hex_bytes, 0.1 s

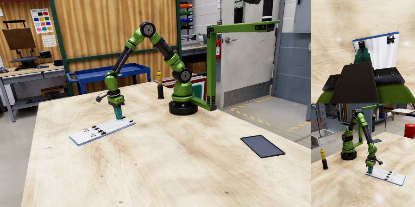R -240 447 1098, 5 100 5, 64 0 -77, 6. Camera 473, -3 33 94, 100 8 0

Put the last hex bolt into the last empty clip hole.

8007FE80D800800800FF0
